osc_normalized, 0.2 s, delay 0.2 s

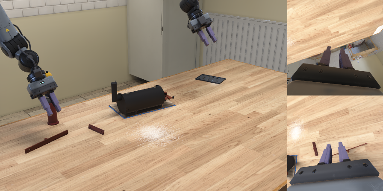R 314 -421 130, 59 11 -80, -1 -99 -14, 24. L 411 329 290, 64 6 -77, 35 86 36, 30. Base. Camera 1395 -881 647, -72 59 -38, 64 77 -1

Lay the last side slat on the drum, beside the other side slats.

[-0.074, -0.082, -0.195, -0.052, -0.026, 0.066, 0.49, 0.000, 0.000, 0.000, 0.000, 0.000, 0.000, 0.37, 0.000, 0.000, 0.000]
